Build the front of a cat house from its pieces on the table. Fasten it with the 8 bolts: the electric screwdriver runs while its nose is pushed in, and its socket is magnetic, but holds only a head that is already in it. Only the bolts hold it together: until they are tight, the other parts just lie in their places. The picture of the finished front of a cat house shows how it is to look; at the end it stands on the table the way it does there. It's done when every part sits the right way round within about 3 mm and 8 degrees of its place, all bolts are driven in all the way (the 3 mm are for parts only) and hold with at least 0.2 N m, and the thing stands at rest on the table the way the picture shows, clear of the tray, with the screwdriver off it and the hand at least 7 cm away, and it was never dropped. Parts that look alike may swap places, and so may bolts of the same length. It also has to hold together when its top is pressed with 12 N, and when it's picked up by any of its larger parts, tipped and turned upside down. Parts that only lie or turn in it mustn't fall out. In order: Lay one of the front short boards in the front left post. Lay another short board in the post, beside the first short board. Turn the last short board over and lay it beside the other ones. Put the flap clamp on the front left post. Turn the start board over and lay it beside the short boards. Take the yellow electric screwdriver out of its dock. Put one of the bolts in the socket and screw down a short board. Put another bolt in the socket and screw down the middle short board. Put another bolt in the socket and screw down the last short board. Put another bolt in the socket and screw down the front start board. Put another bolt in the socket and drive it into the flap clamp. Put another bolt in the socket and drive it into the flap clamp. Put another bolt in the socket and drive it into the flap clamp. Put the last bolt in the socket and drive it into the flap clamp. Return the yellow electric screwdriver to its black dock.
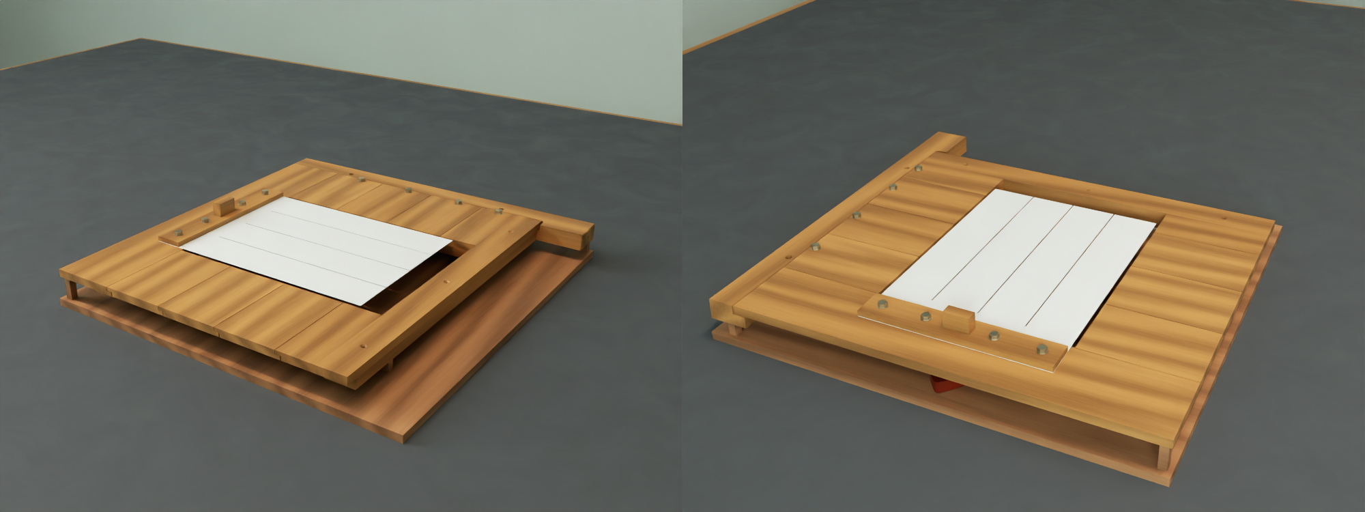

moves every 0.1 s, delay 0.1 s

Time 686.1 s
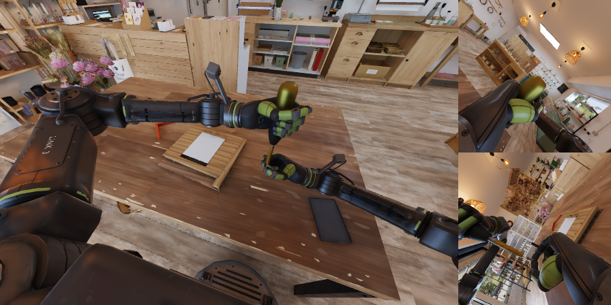C547 R526593320411481459458500591000t518540607i519552608m507545562r490543556l478542551e617579259 L535543307549493413414515451000t536437602i520465572m506466571r491471567l479472566e417546322 E517547

Rt501506496 Lm499489484l499489481
Ri500497498
hold
Lm500489484
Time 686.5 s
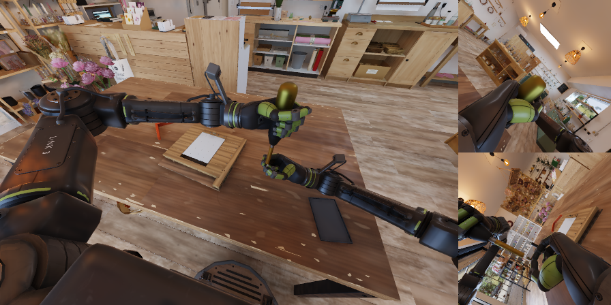C547 R526593320411481459458500591000t518540606i520552608m507545562r490543556l478542551e617579259 L535543307549493413414515451000t536437602i520465572m505466572r491471567l479472566e417546322 E517547

hold
hold
Li501492484
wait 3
Li502492484
hold
hold
Lr499485488
hold
hold
Rt500504498i501496498 Ll500489480
R499498499 Lm501489484
R498498499
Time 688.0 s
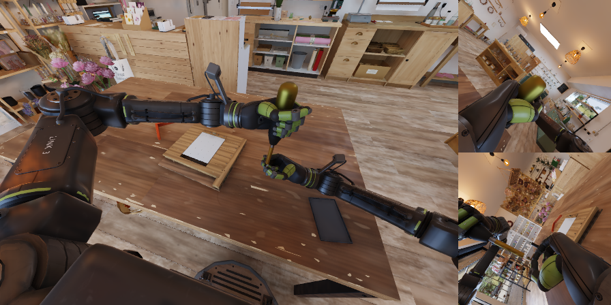C547 R526593320411481459458500591000t518540606i519552608m507545562r490543556l478542551e617579259 L535543307549493413414515451000t536437602i520465572m505466571r492471567l479472566e417546322 E517547

R497498498i500496498
Rt500504498i500496498 Lm500489484
R499499499
hold
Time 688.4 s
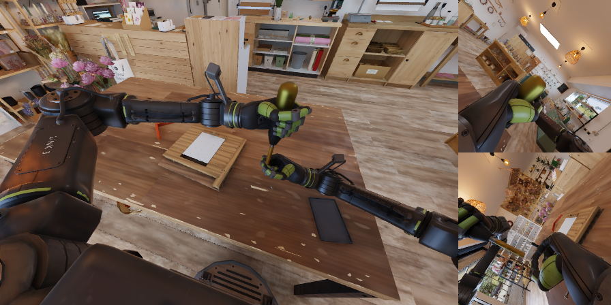C547 R525593320411481459458500591000t518541606i519551607m507545562r490543556l478542551e617579259 L535543307549493413414515451000t536437602i520465572m506466571r492471567l479472566e417546322 E517547

R499499499i501496498
Lr498486488
Re500503500
Rt501505498
